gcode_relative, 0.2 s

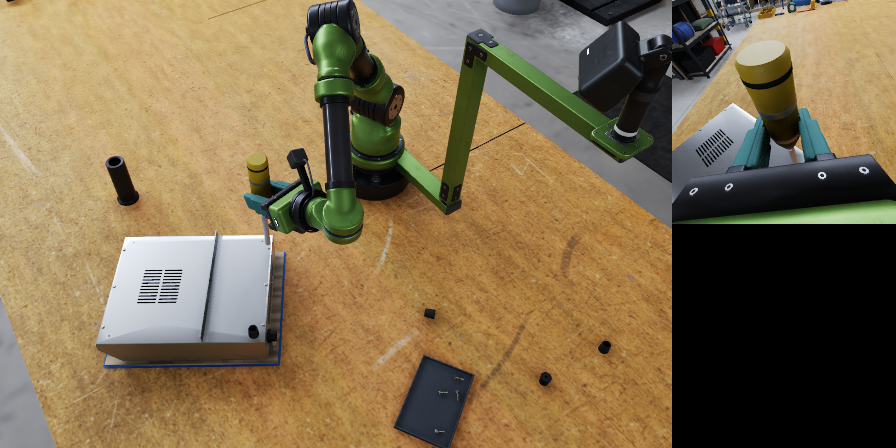R 332 107 219, 19 -89 -41, -98 -20 -1, 36. Camera 634 804 997, -36 -55 -75, -83 56 -1

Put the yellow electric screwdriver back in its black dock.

G91 G1 X5.1 Y-8.7 Z9.6 A0.0 B0.0 C0.0 S0.4
